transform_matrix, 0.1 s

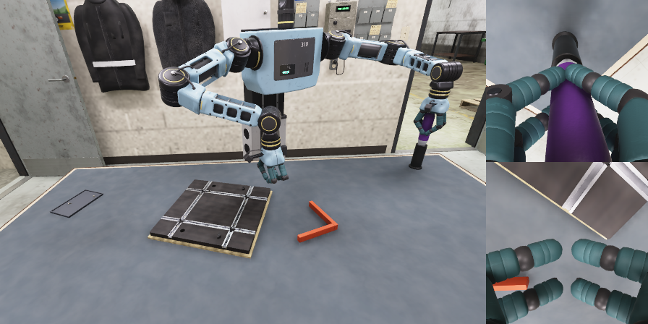R 350 -264 87, -1 5 -100, -99 15 2, 6, tips 19 -11 109, 19 11 109, -19 11 109, -19 -11 109. L 470 377 162, -4 3 -100, -98 -20 4, 0, tips 21 6 128, 19 -9 129, -19 -9 130, -19 14 131. Base. Camera 957 -686 548, -79 41 -46, 48 87 -5
right matrix: -0.155 -0.988 -0.008 0.350 -0.987 0.154 0.053 -0.264 -0.051 0.017 -0.999 0.087; gripper: 0.006; thumb: 0.019 -0.011 0.109; index: 0.019 0.011 0.109; middle: -0.019 0.011 0.109; ring: -0.019 -0.011 0.109
left matrix: 0.199 -0.979 -0.045 0.470 -0.979 -0.201 0.035 0.377 -0.043 0.037 -0.998 0.162; gripper: 0.000; thumb: 0.021 0.006 0.128; index: 0.019 -0.009 0.129; middle: -0.019 -0.009 0.130; ring: -0.019 0.014 0.131
base: 0.000 0.000 0.000

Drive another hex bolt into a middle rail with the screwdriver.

right matrix: -0.155 -0.988 -0.009 0.350 -0.987 0.154 0.053 -0.265 -0.051 0.017 -0.999 0.087; middle: -0.019 0.010 0.109
left matrix: 0.199 -0.979 -0.046 0.470 -0.979 -0.200 0.035 0.377 -0.044 0.038 -0.998 0.163; gripper: 0.050; thumb: 0.019 0.035 0.131; index: 0.019 -0.037 0.131; middle: -0.019 -0.037 0.131; ring: -0.019 0.036 0.131
